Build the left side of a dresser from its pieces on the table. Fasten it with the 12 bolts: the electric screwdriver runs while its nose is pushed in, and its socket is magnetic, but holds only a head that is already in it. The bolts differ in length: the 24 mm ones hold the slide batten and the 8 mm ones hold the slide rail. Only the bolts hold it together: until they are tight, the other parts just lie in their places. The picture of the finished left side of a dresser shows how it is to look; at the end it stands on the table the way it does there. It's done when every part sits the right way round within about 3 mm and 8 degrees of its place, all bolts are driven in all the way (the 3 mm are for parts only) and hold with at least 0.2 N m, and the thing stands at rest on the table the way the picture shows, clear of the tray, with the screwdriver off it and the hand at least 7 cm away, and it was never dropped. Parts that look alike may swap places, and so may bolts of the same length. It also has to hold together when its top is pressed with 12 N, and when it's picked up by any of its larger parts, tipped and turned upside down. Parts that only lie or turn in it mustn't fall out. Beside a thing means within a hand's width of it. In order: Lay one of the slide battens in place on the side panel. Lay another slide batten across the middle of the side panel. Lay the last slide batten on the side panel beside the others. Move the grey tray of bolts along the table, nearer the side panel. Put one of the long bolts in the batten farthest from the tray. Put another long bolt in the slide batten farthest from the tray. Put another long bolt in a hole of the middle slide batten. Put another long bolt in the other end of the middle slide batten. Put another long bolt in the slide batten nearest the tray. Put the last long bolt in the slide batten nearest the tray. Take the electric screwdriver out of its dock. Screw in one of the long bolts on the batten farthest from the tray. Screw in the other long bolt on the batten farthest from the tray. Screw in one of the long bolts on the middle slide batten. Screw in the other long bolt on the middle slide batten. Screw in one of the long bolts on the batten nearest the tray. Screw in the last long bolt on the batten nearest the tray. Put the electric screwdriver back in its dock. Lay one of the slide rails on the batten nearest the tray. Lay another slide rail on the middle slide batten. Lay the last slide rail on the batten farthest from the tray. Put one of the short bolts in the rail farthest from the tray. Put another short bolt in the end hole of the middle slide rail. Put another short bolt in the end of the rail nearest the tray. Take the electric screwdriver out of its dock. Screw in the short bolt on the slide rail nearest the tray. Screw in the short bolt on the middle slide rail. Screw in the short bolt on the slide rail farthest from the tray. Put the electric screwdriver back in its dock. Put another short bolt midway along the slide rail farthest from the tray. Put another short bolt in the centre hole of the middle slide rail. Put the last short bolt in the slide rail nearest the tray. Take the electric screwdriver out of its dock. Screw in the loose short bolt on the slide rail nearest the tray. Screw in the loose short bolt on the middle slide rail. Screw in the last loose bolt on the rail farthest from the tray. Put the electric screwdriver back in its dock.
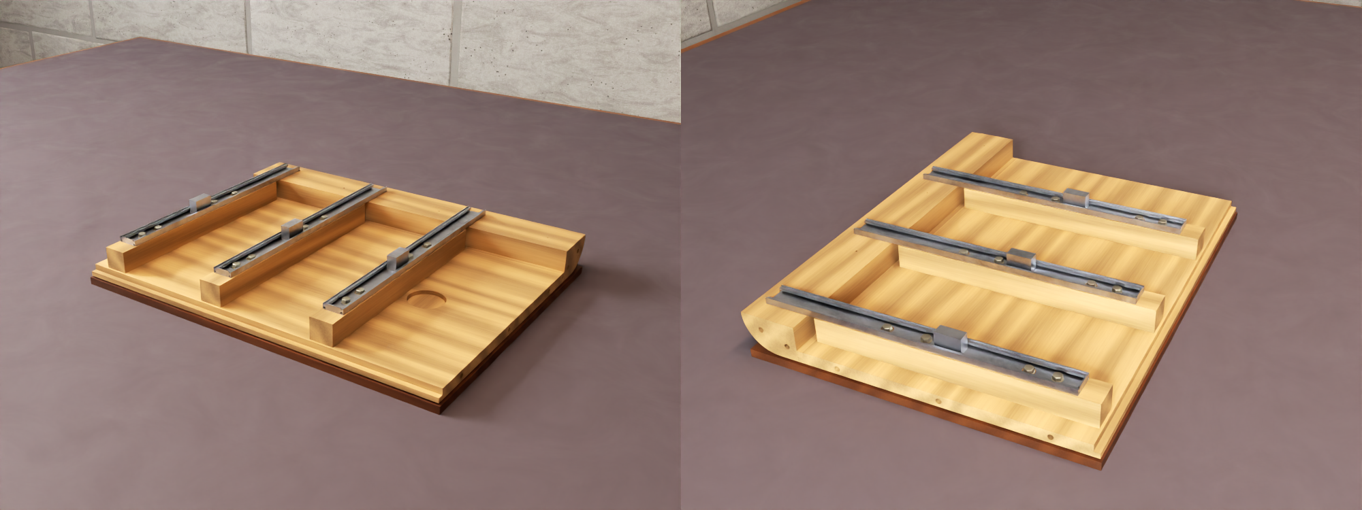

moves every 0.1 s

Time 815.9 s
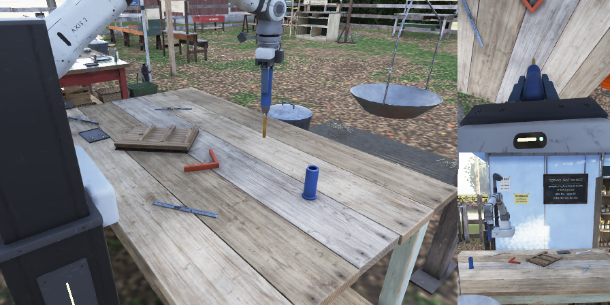C525 R531564501500600500538500592032e456481453

R459498534
R459500534
R460503534
R460505534
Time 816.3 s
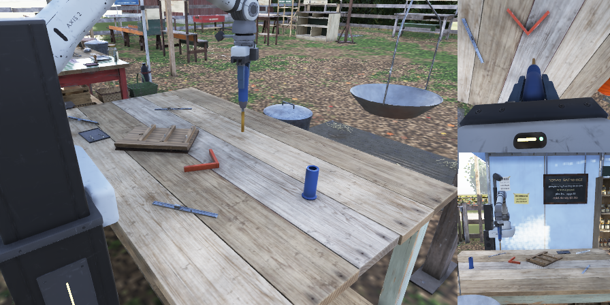C525 R512565518500600500538500592032e447477459

R460507534
R460508534
R461510533
R461512533
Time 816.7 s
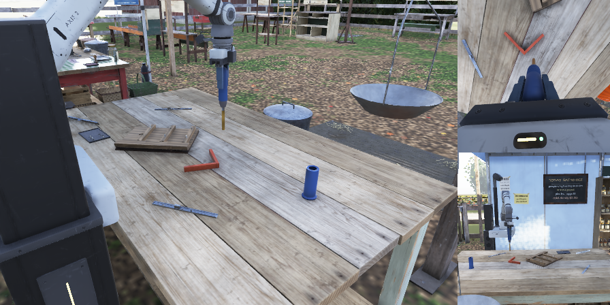C525 R495569533500600500538500592032e439476466

R461514532
R462515532
R462515533
R463515532
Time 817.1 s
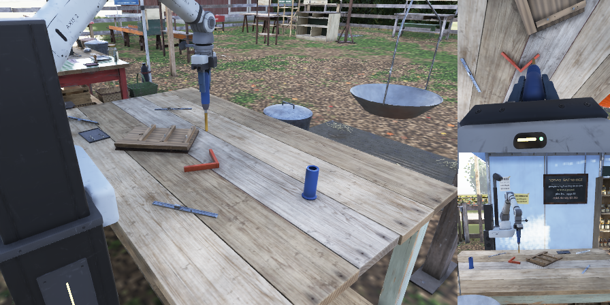C525 R478576547500600500538500592032e433479475

R466515529
R470513525
R478510518
R487505511
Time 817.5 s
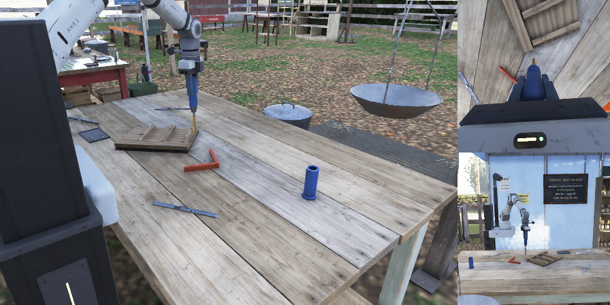C525 R466582557500600500538500592032e428484482

R494502505
hold
hold
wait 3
B502500500
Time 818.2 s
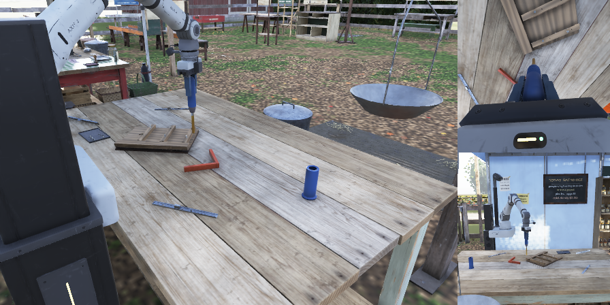C525 R466582558500600500538500592032e427484483

B509500500
B520500500
R498499501500500500500 B529500500
B534500500
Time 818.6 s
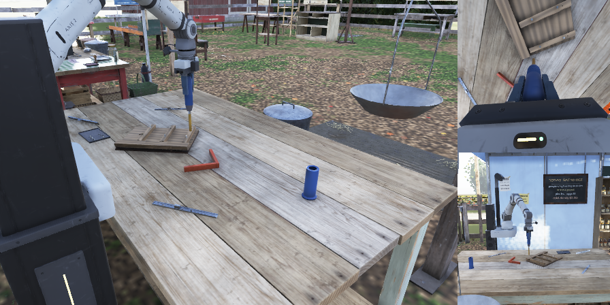C525 R461582564500600500538500592032e422484489

R500499500 B533500500
B527500500
B516500500
hold
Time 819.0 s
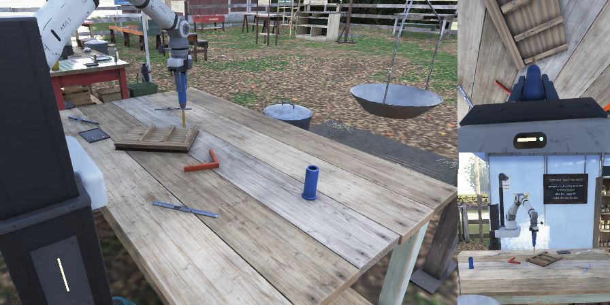C525 R454583573500600500538500592032e416484498

hold
hold
hold
hold
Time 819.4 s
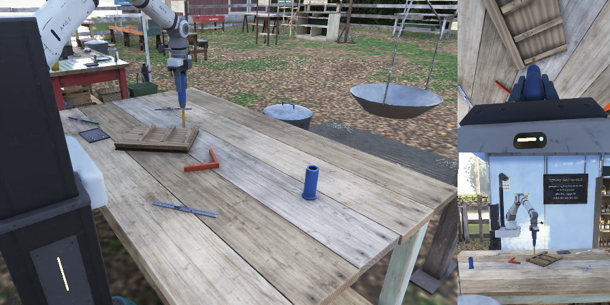C525 R454583573500600500538500592032e416484498

hold
hold
hold
hold
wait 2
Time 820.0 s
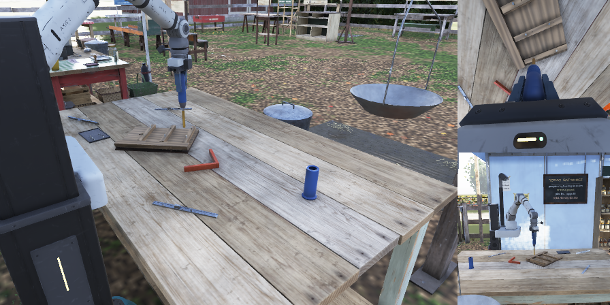C525 R454582573500600500538500592032e416484498

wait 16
R500499500
R500501500
R501504499
R502508499
R503511499
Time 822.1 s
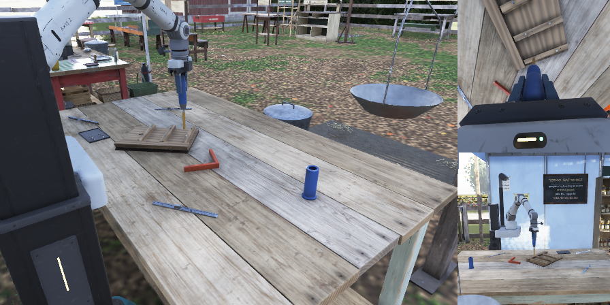C525 R455584573500600500538500592032e416485499

R503512500
R503511500
R502508499
R501505499
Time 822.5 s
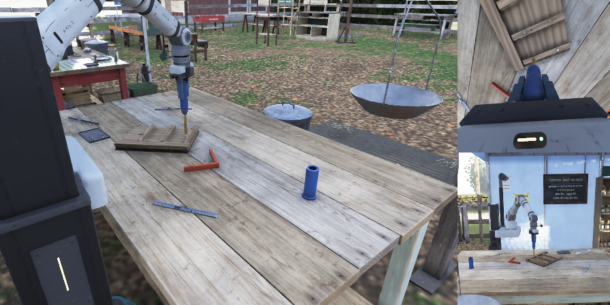C525 R456590573499600500538500592032e418488500

R501504499
R500503500
R500503500
R500502500
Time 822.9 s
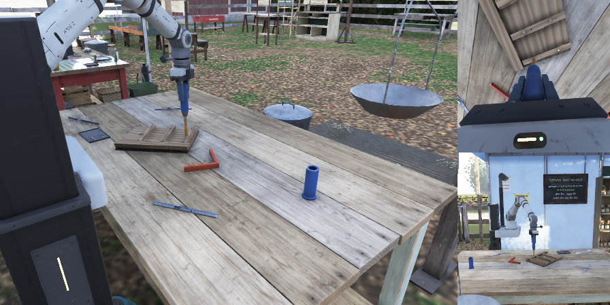C525 R456592573500600500538500592032e418489500

R500502500
R500503501
R500503500
R500505500
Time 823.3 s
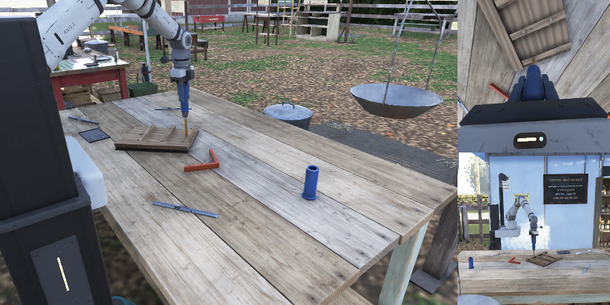C525 R456593573500600500538500592032e418490501

R500508500
R500509500
hold
hold
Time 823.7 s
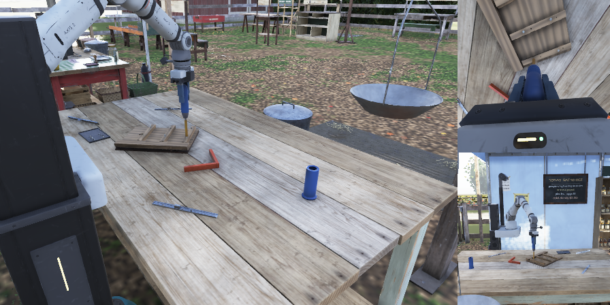C525 R456594573500600500538500592032e418490501

R500508500
hold
hold
hold
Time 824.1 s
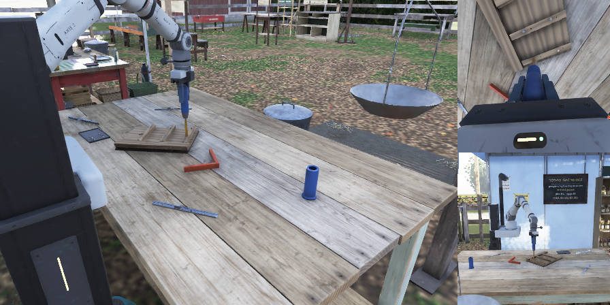C525 R456594573500600500538500592032e418490501

hold
hold
hold
R500508500
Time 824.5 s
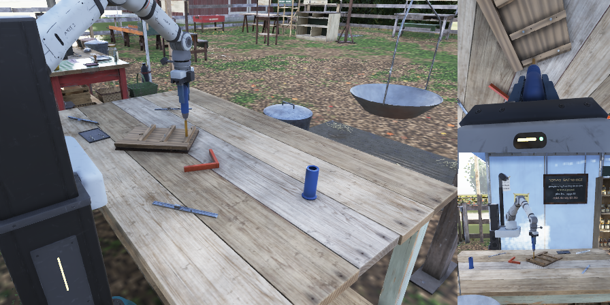C525 R456594573500600500538500592032e418490501

hold
hold
hold
hold
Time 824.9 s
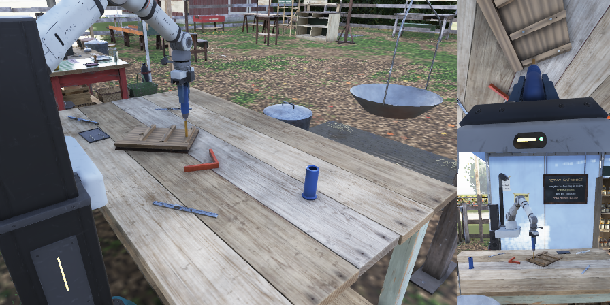C525 R456594573500600500538500592032e418491501

hold
R500508500
hold
hold
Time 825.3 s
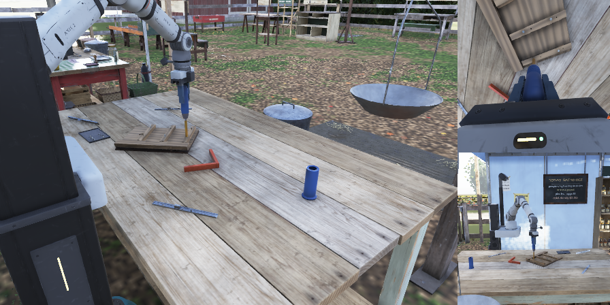C525 R456594573500600500538500592032e419491501

hold
hold
R500508500
hold
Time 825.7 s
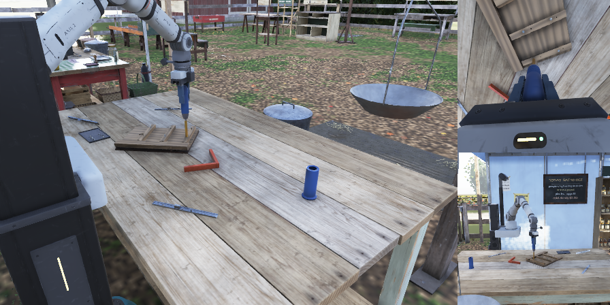C525 R456594573499600500538500592032e419491502

hold
hold
R500508500
hold
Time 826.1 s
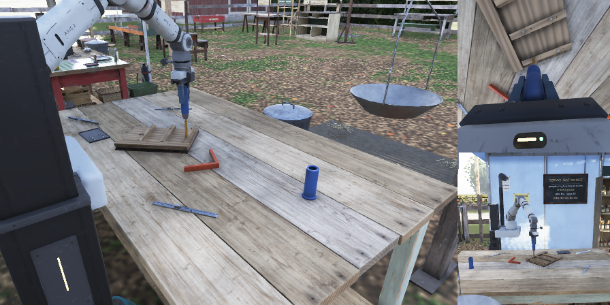C525 R456595573499600500538500592032e419491502

hold
hold
R500508500
hold
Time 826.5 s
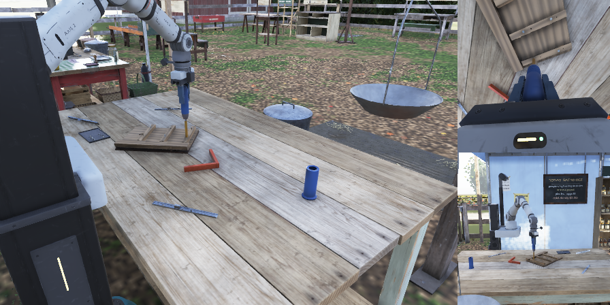C525 R456595573499600500538500592032e419491502

hold
R500508500
hold
hold
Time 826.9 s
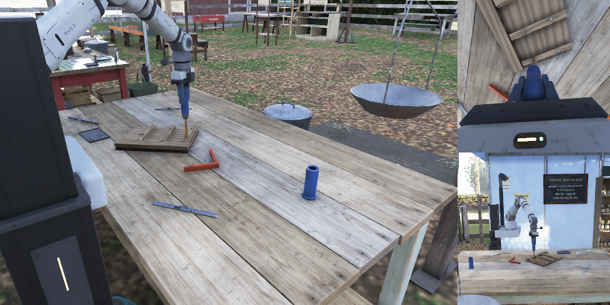C525 R456595573499600500538500592032e419491502

R500508500
hold
hold
R500508500
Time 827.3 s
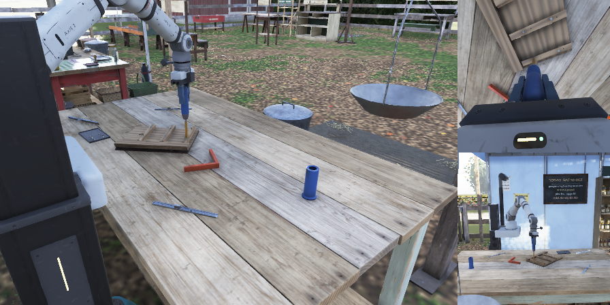C525 R456595573499600500538500592032e419491502

hold
hold
hold
hold
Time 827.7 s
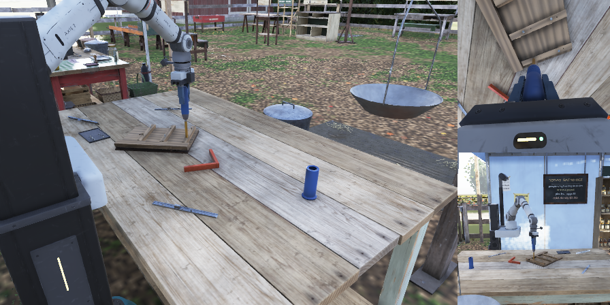C525 R456595573499600500538500592032e419491502

hold
hold
hold
hold
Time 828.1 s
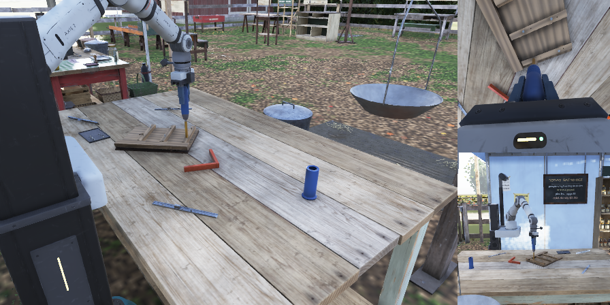C525 R456595573500600500538500592031e419491502

R500504500
R500502500
R500500500
R499499500
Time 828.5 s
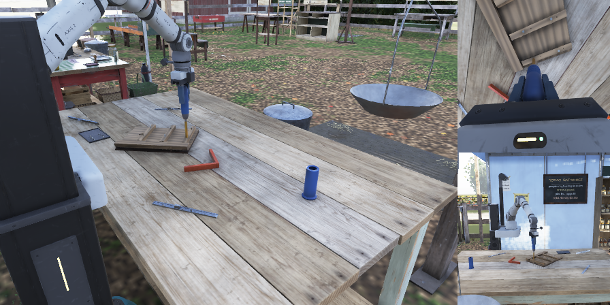C525 R456595573500600500538500592031e419491501

hold
R500501500
R500501500
hold
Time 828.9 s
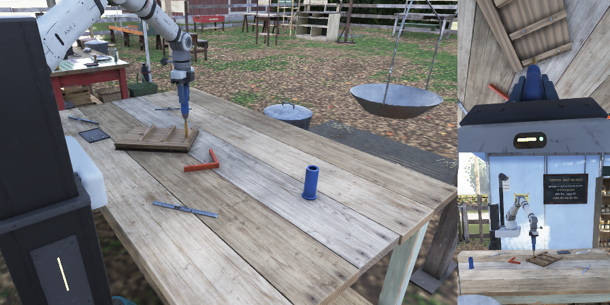C525 R456594573500600500538500592031e418490501

hold
hold
hold
hold
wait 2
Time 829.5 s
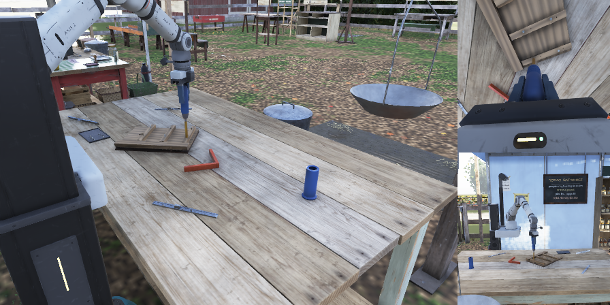C525 R456594573500600500538500592031e418490501

hold
hold
hold
hold
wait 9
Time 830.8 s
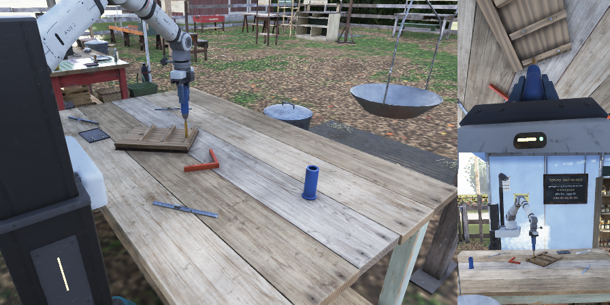C525 R456594573500600500538500592031e418490501

hold
hold
hold
hold
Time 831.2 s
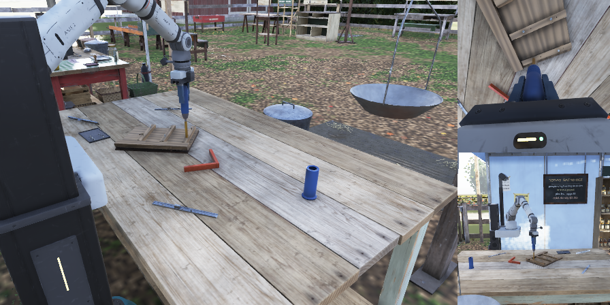C525 R456594573500600500538500592031e418490501

hold
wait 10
R500496500
R499486500
R499477500
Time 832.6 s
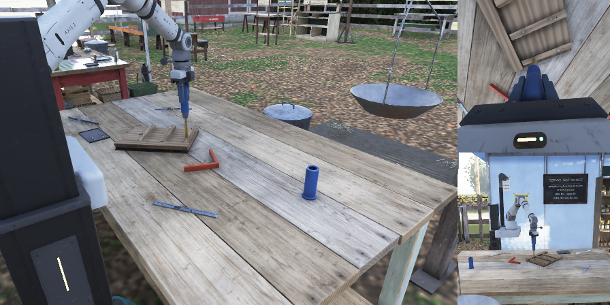C525 R456593573500600500538500592031e418489501

R499475499
R500484502
R500492506
R500495512
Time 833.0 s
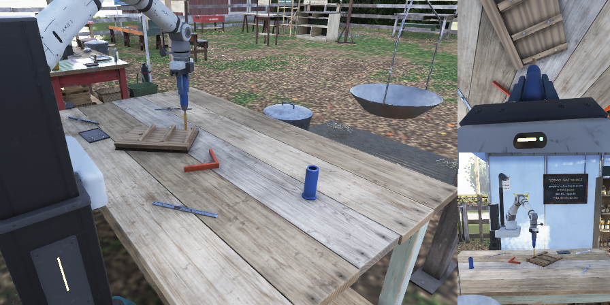C525 R456586574499600500538500592031e417487500

R500493520
R500493530
R500497537
R501501537
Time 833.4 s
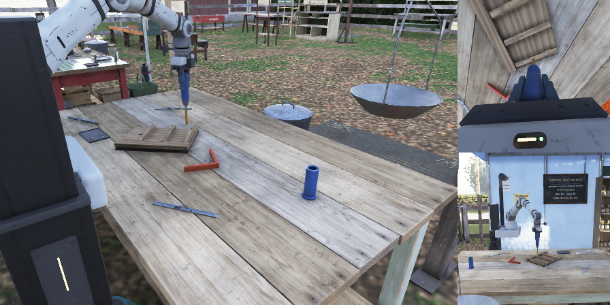C525 R456583586500600500538500592031e417497506

R502504532
R501505523
R500504514
R500501507
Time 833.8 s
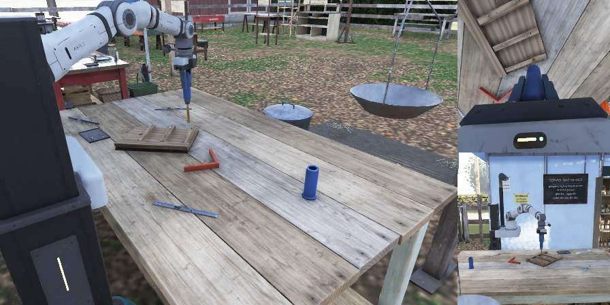C525 R456586596500600500538500592031e418513513

hold
hold
hold
R500499500
hold
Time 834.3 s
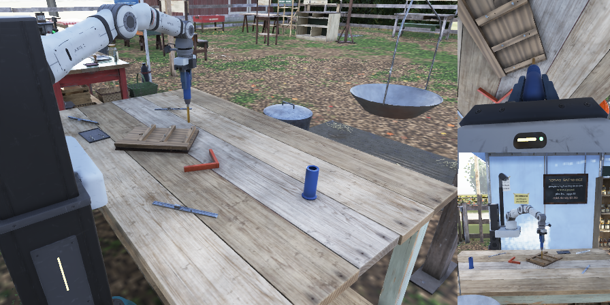C525 R456586597500600500538500592031e418514513

hold
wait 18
R501501499
R503503498
R505506498
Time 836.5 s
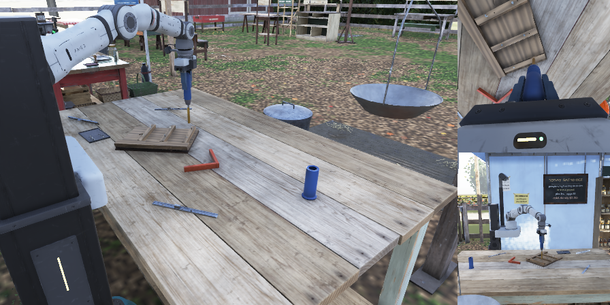C525 R457587597500600500538500592031e419514513

R506508498
R505508498
R503505498
R501503499
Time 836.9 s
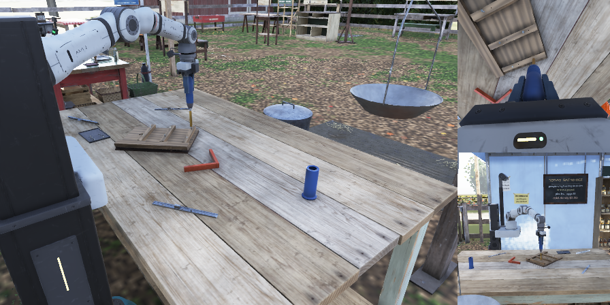C525 R459591596500600500538500592031e420516513

R500502500
R500502500
R500502500
R500502500
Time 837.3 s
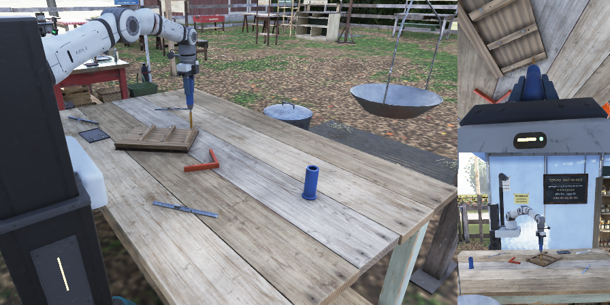C525 R459592596500600500538500592031e420517514

R500503500
R500503500
R500505500
R500509500
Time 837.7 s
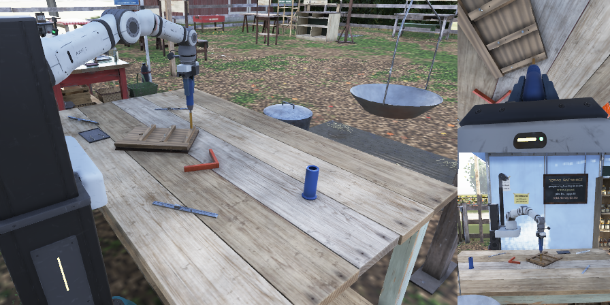C525 R459593596500600500538500592031e420518514

R500510500
R500509500
hold
hold
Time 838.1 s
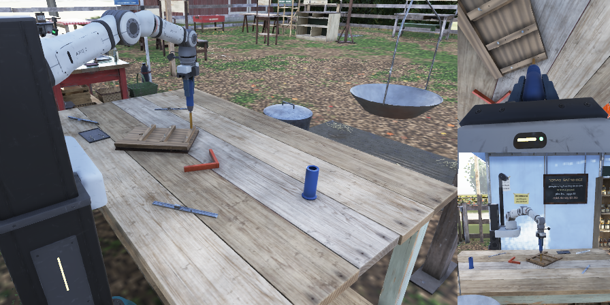C525 R459594596500600500538500592031e420518514

hold
R500509500
hold
hold
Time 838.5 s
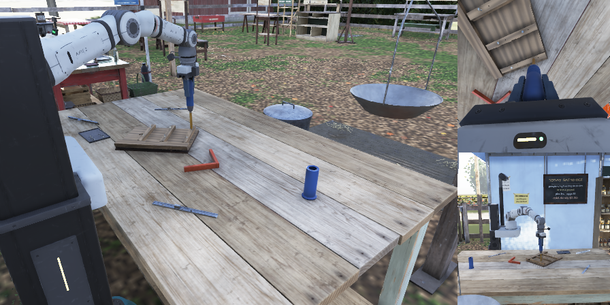C525 R459594596500600500538500592031e420518514

hold
hold
R500509500
hold
